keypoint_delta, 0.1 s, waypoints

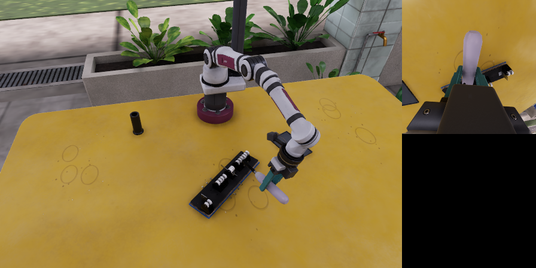R 197 759 571, -27 96 5, -87 -22 -43, 29. Camera 860, -2 68 73, 100 2 0

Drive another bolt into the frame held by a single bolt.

R525508500505498460562514476
